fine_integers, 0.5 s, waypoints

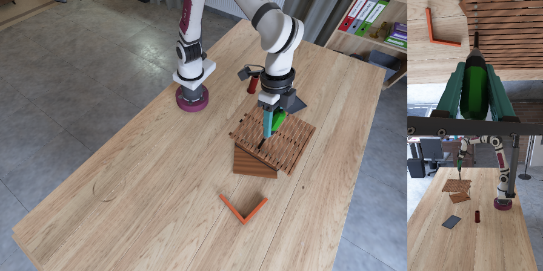R 414 -161 304, 29 -5 -96, 18 98 0, 31. Camera 410 -489 725, -28 41 -87, 82 57 0
41429,-16121,30423,2521,28302,-351,3067

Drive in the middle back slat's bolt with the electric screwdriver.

41454,-16122,30087,2521,28361,-359,19
